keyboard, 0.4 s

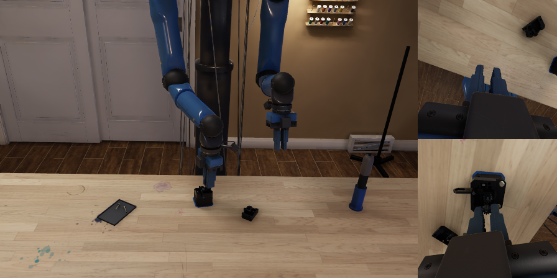R 22 799 1139, -1 100 -1, -46 0 89, 14. L 270 681 1203, 4 98 -21, -97 0 -22, 15. Base. Camera 877, 1 48 88, 100 -3 0

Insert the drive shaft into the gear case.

R> d1 f5 x14
